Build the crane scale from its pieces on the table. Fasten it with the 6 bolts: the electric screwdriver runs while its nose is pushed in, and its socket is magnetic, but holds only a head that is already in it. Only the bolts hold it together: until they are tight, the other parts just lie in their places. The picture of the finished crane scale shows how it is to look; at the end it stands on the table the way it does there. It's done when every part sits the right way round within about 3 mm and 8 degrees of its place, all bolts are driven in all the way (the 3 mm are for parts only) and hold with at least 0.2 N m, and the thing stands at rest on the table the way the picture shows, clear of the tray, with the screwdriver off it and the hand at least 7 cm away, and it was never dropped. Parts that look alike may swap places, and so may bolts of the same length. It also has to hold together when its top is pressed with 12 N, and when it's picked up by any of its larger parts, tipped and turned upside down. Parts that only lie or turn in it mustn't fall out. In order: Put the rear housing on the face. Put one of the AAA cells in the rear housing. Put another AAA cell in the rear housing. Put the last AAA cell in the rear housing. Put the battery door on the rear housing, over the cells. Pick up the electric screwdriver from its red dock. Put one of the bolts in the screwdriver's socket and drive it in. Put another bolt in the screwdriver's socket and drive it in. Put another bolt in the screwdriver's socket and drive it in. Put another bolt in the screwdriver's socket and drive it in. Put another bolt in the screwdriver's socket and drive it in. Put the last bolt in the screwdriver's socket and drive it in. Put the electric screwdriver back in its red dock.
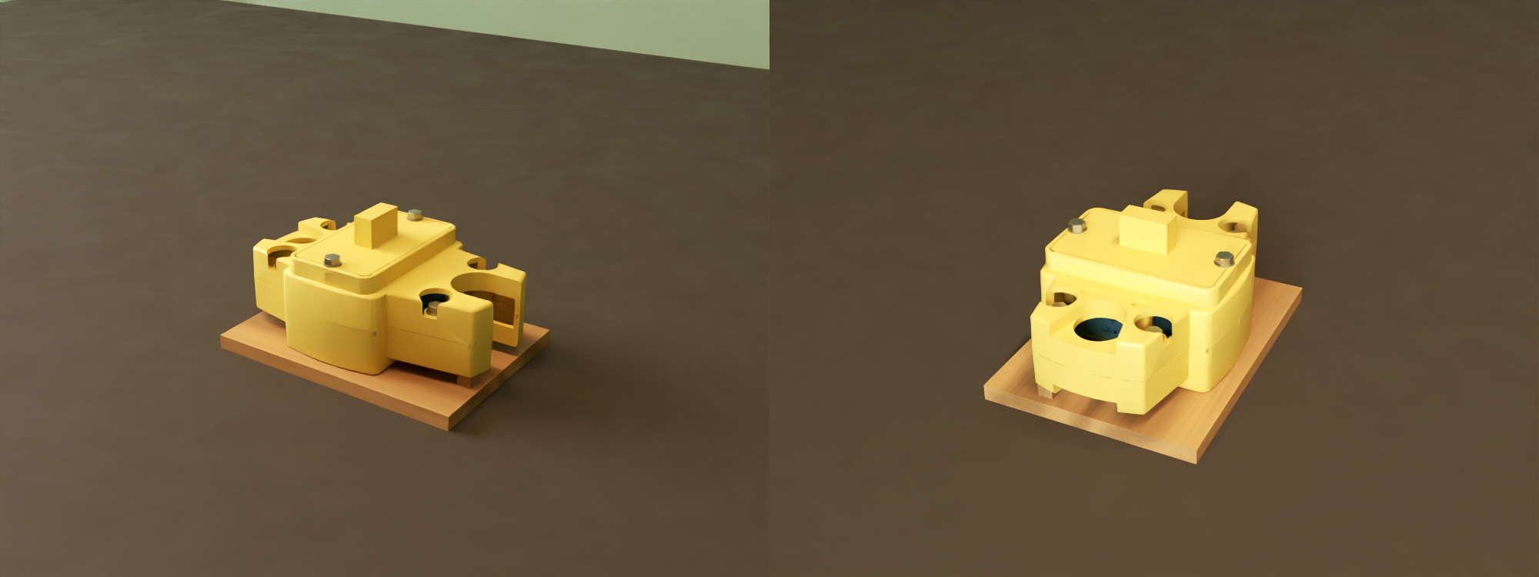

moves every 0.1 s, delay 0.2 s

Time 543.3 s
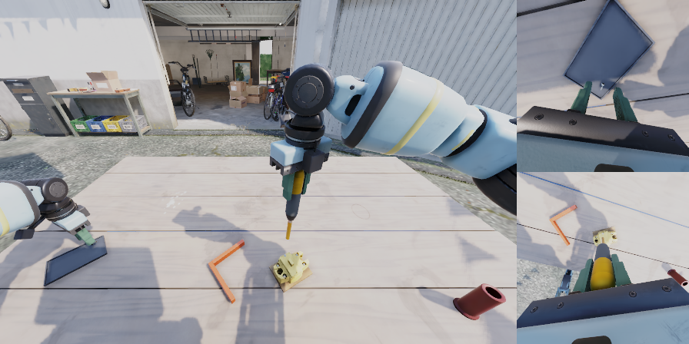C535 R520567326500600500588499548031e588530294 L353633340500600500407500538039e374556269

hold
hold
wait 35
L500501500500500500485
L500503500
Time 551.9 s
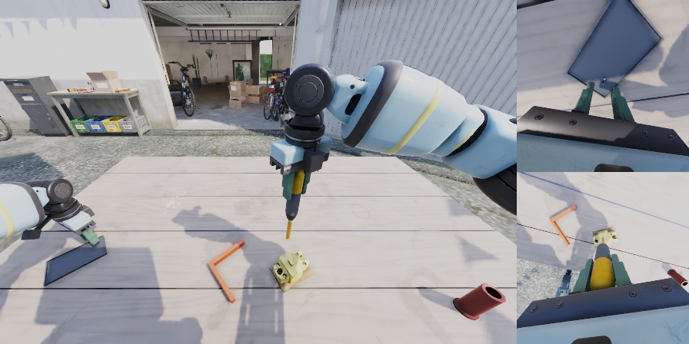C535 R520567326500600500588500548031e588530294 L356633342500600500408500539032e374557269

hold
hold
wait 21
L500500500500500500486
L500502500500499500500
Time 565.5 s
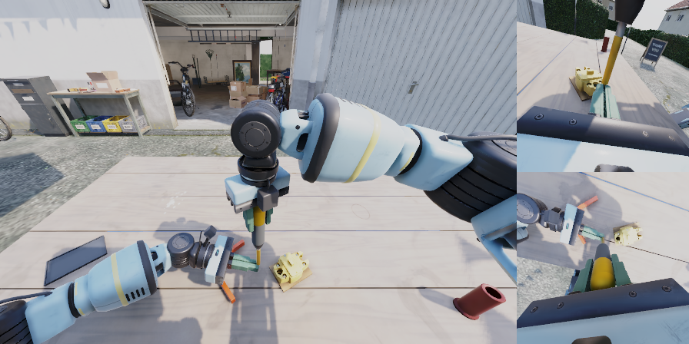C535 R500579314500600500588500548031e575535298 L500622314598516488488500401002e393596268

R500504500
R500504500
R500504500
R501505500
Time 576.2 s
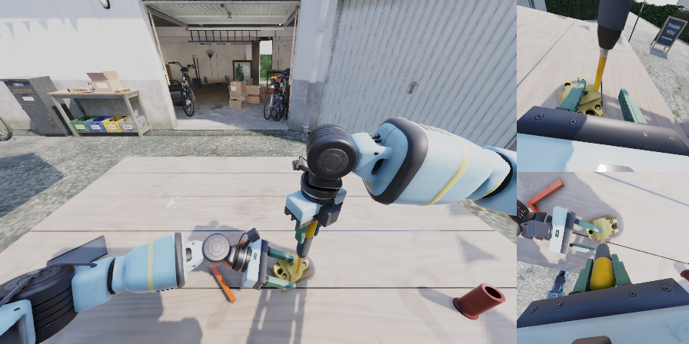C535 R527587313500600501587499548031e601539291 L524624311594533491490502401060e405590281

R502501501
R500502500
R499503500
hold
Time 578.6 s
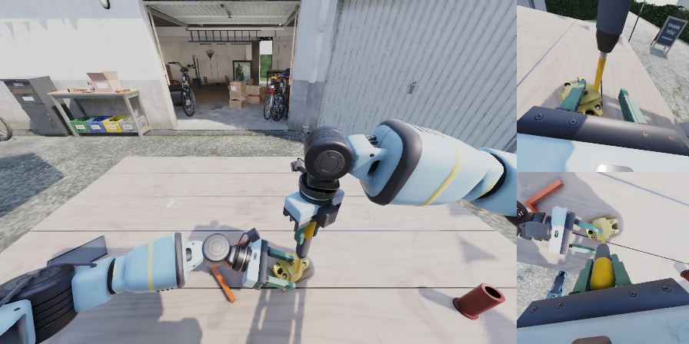C535 R527588314500600500587500549031e601540291 L524624311594533491490502400060e405590282

hold
hold
hold
R500504501
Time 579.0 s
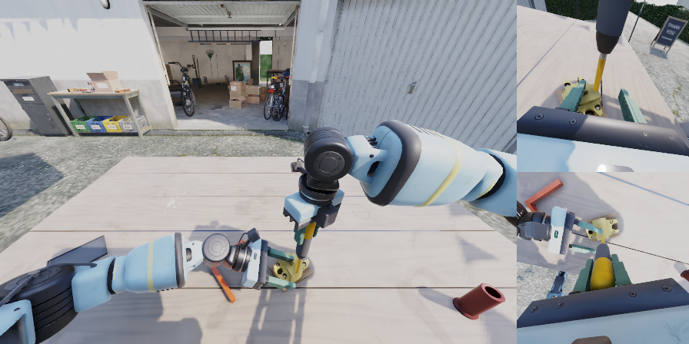C535 R527589314500600500587500549031e601540291 L524624311594533491490502400060e405590282

hold
hold
R500504501
hold
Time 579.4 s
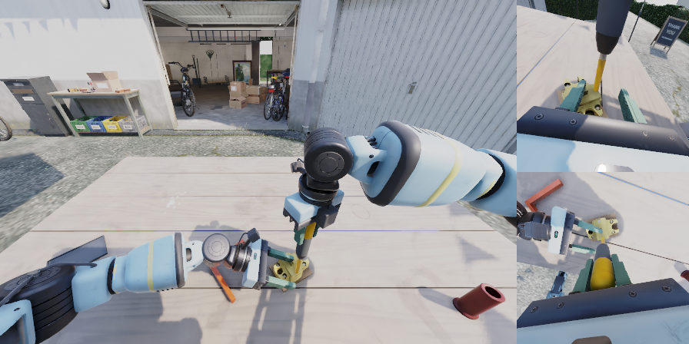C535 R527589314500600500587500549031e601540291 L524624311594533491490502400060e405590282

R500505501
hold
hold
hold
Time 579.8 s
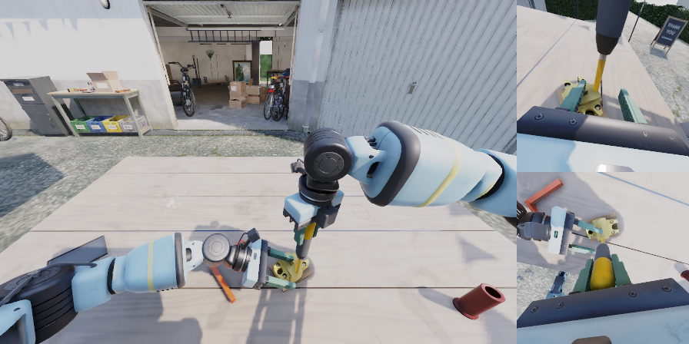C535 R527589314500600500587500549031e601540291 L524624311594533491490502400060e405590282

hold
R500504500
R500505500
hold
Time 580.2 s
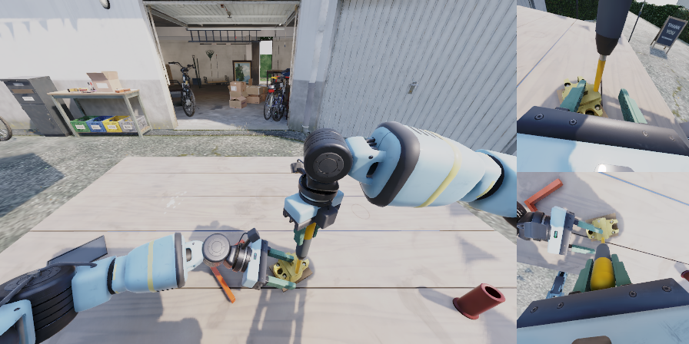C535 R527589314500600500587500549031e601540291 L524624311594533491490502400060e405590282

hold
hold
hold
hold
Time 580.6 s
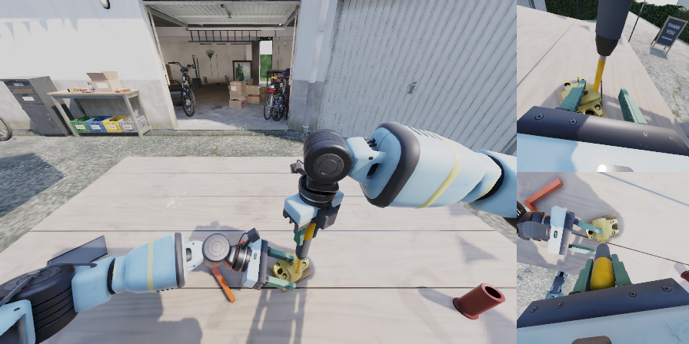C535 R527589314500600501587499549031e601540291 L524624311594533491490502401060e405590282

R500505501
hold
hold
hold
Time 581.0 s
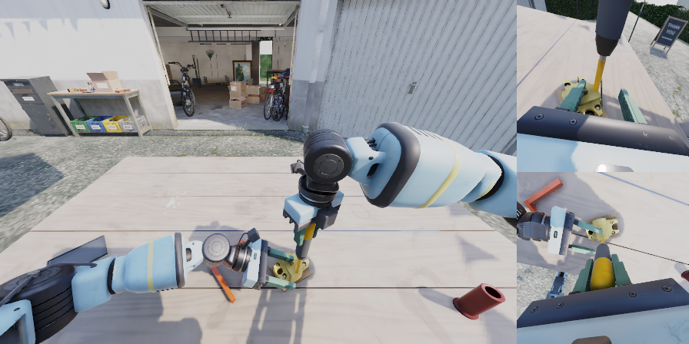C535 R527590314500600500587499549031e601540291 L524624311594533491490502400060e405590282

hold
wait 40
R500503500
R500497500
R500490501e500492499
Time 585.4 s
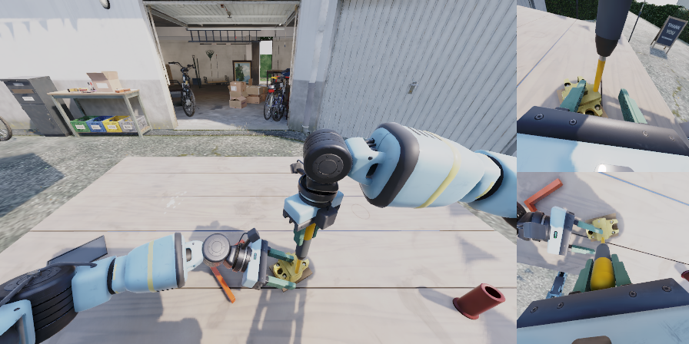C535 R527590314500600500587499548031e601540291 L524624311594533491490502400060e405590282

R500479501
R500466500
R499465500
R500469500 L499505499
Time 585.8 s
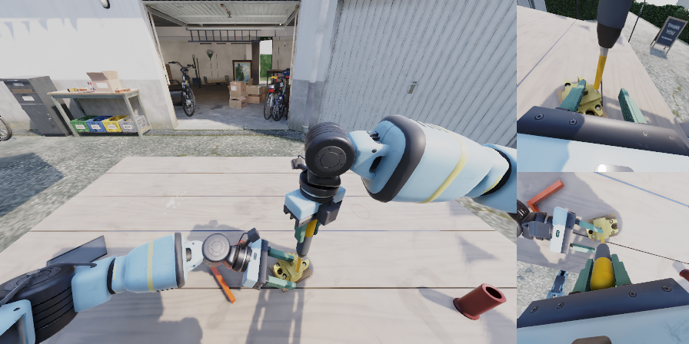C535 R527583314500600500587500548031e600535291 L524624311594533491490502401060e405590281

R503479500 L499500499
R509487499 L496494499
R520492497e517496490 L490487501
R532495495 L481482502
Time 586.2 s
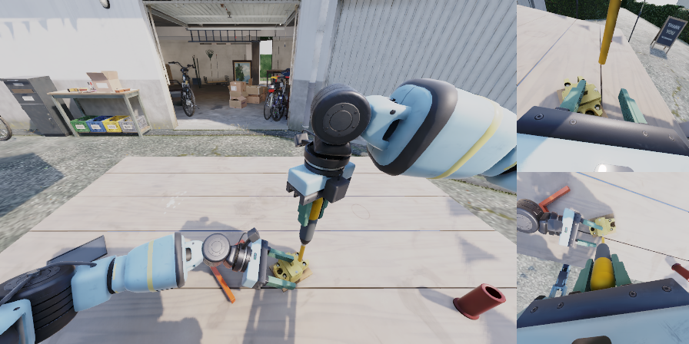C535 R528571313500600500587500549031e601531289 L524623311594533491490501401060e404588282

R542496493 L471478503
R549497492 L462477504e468483490
R550495493e537504470 L457477504
R551495492 L455479504
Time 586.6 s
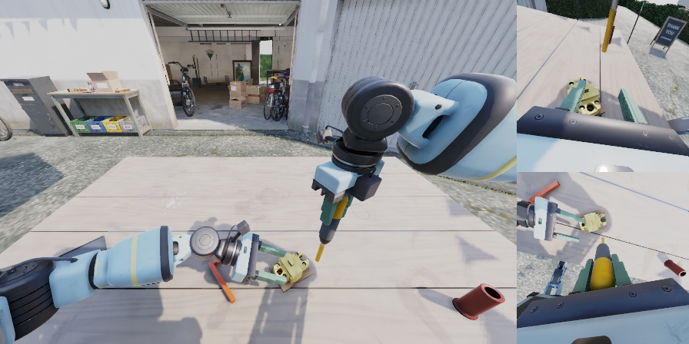C535 R543570311500600501587500549031e615533281 L513615312594534491490500400060e394582279

R551495491 L456482504
R551495491 L461485505e478488482
R551496492 L471491503
R550496493 L482496502
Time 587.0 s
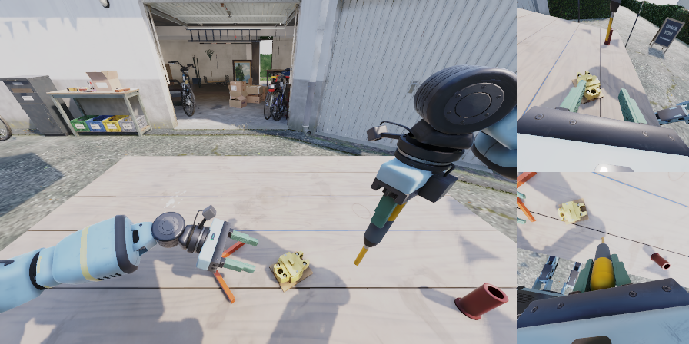C535 R566567307500600501587500548031e630534265 L494605314594534491490500400060e381575271

R550497492 L495502501
R550496492 L504502500
R551497492
R552497492
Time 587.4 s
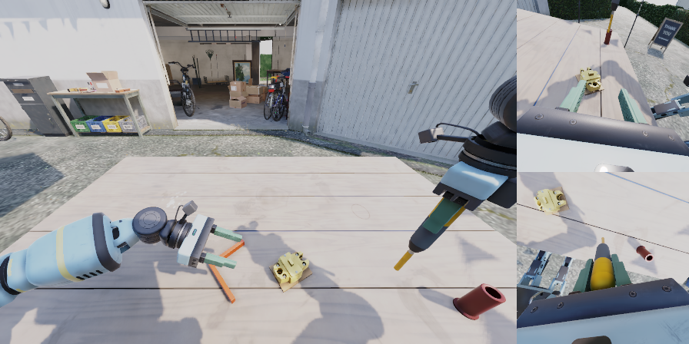C535 R588566304500600501587500549031e639539250 L488605315594534491490500400060e379576269

R551498493 L500501500
R550499494
R551500493
R550501492
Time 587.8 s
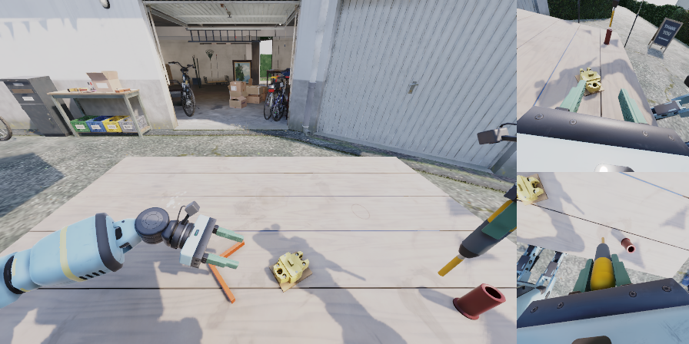C535 R611566301500600500587500549031e644543238 L489605315594534491490500400060e379576270

R546503492
R537504494
R524506497
R512506499
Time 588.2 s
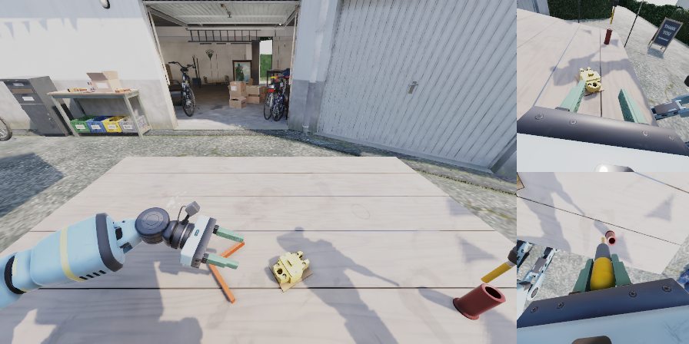C535 R632567298500600500587500548031e646545229 L489605315594534491490500400060e379576270

R504503499
hold
hold
hold
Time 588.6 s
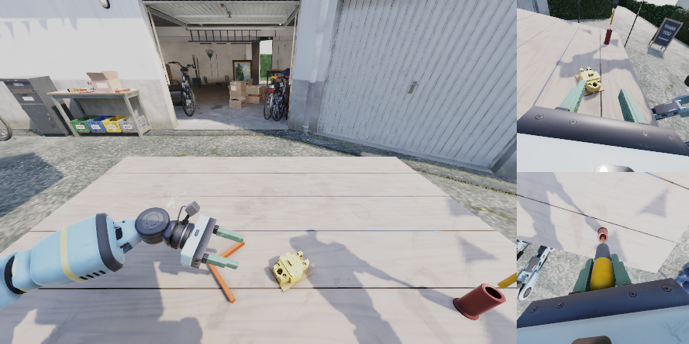C535 R637569297500600500587500549031e646545227 L489605315594534491490500400060e379576270

hold
R500499500
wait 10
R500502500
R500507499
R500514498
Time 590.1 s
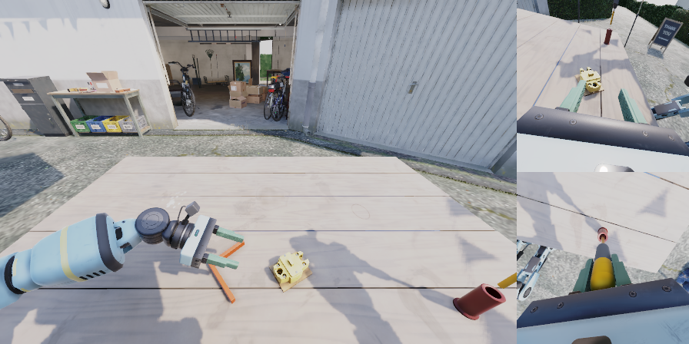C535 R637569297500600500587500548031e646546227 L489605315594534491490500400060e379576270

R500520498
R500525498
R500528499
R500530500
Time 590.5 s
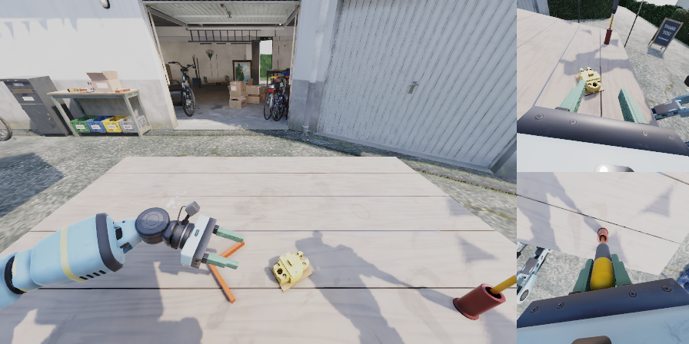C535 R637578296500600500588500548031e647547224 L489605315594534491490500400060e379576270

R500531500
R500528500
R500523499
R500516499
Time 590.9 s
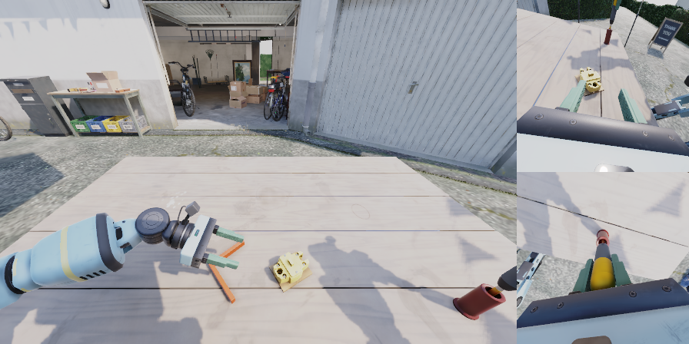C535 R637592297500600500587500548031e647548221 L489605315594534491490500400060e379576270

R500510500
R500506500
R500505500
R500503500
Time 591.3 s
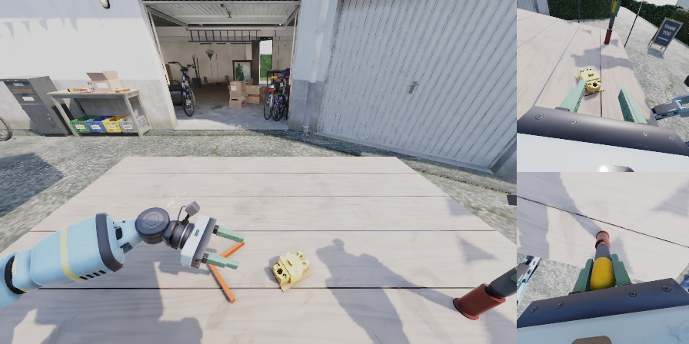C535 R637598296500600500587500548031e647548220 L489605315594534491490500400060e379576270

hold
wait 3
R500499500500500499521
R500500500
hold
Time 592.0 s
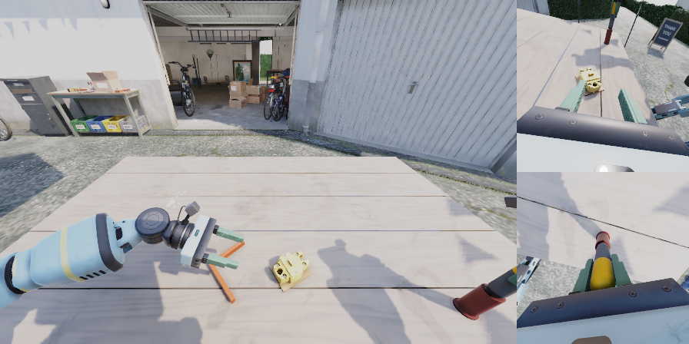C535 R637599296500600501587500548031e647548220 L489605315594534491490500400060e379576270

hold
hold
R500497500
R500492500
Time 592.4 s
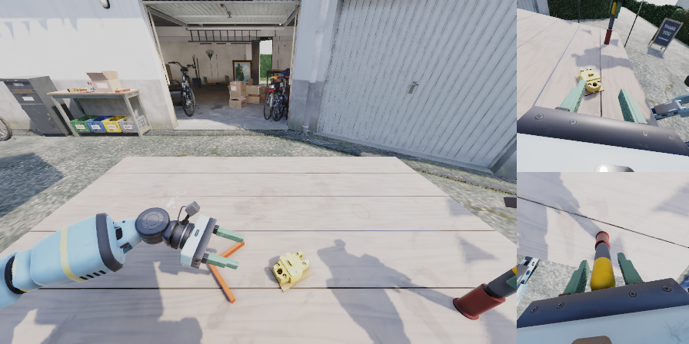C535 R637599297501600501587499548052e647548220 L489605315594534491490500400060e379576270

R500484500
R500475500
R500468500
R499465500
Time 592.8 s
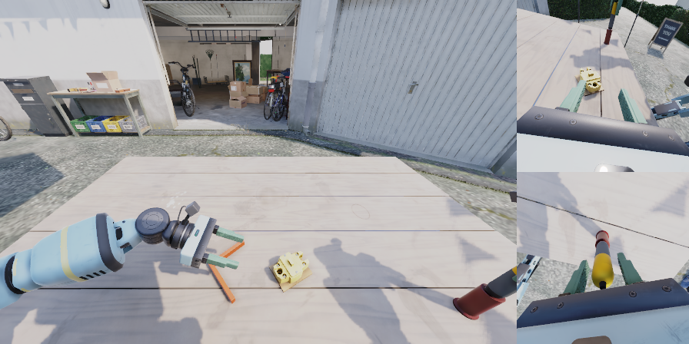C535 R637592297501600501587499549052e647548221 L489605315594534491490500400060e379576270

R500466500
R500467500
R500472500
R500481500
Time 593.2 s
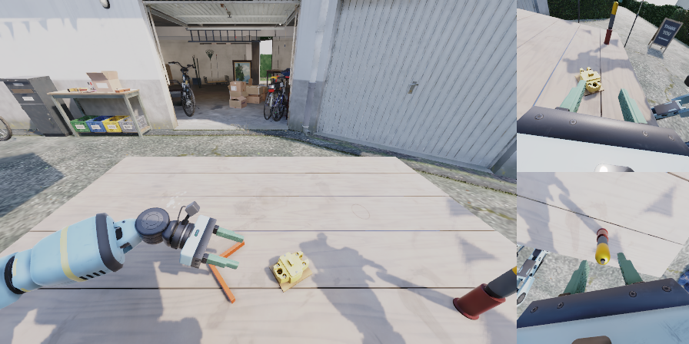C535 R637576296501600501587499549052e647547224 L489605315594534491490500400060e380576270

R500489501
hold
hold
hold
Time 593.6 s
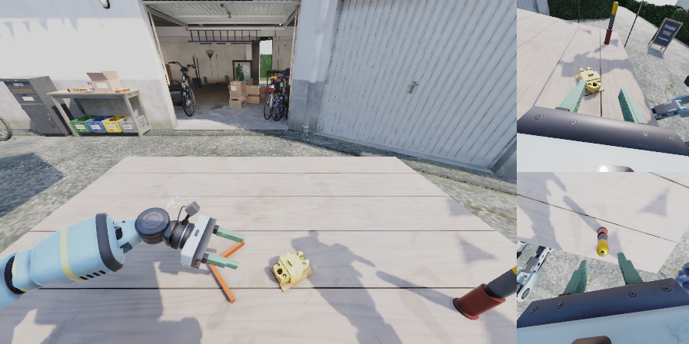C535 R637571297501600501587499549052e647546226 L489605315594534491490500400060e380576270

hold
hold
hold
hold
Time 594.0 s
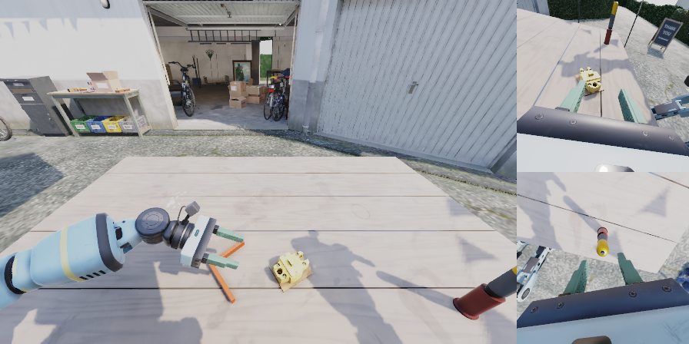C535 R637571297501600501587499548052e647546226 L489605315594534491490500400060e380576270

hold
hold
hold
hold
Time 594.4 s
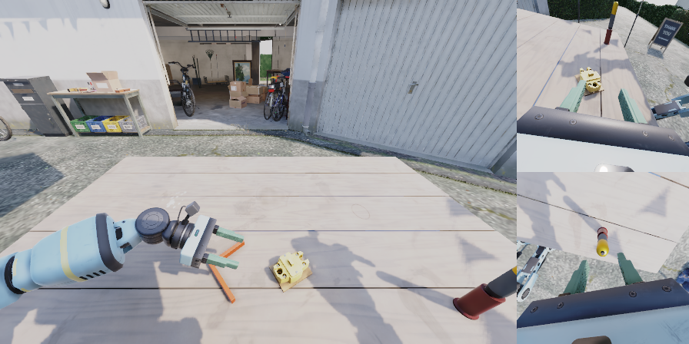C535 R637571297501600501587499549052e647546226 L489605315594534491490500400060e379576270

done
